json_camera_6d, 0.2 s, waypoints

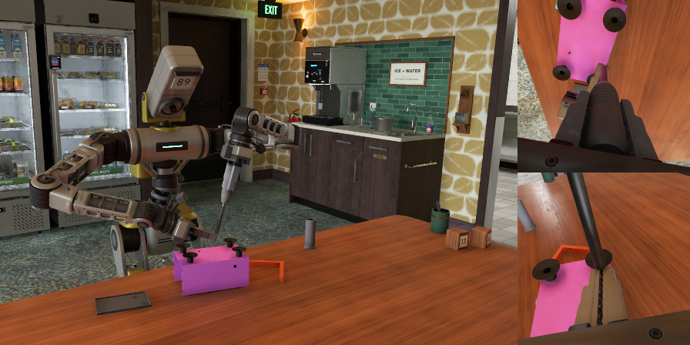R -139 192 1446, 88 34 32, 30 10 -95, 2. L -90 38 1445, -26 97 2, 42 13 -90, 32. Base. Camera 1411, 2 -98 -20
{"right": {"position": [-0.139, 0.192, 1.446], "rotation": [0.356, -0.934, 0.016, 0.302, 0.098, -0.948], "gripper": 0.002}, "left": {"position": [-0.090, 0.038, 1.445], "rotation": [0.868, 0.223, 0.444, 0.424, 0.132, -0.896], "gripper": 0.032}, "base": [0.000, 0.000, 0.000]}

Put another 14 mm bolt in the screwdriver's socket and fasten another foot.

{"right": {"position": [-0.138, 0.190, 1.447], "rotation": [0.349, -0.937, 0.014, 0.302, 0.098, -0.948], "gripper": 0.000}, "left": {"position": [-0.091, 0.037, 1.446], "rotation": [0.869, 0.222, 0.442, 0.422, 0.136, -0.896], "gripper": 0.022}, "base": [0.000, 0.000, 0.000]}
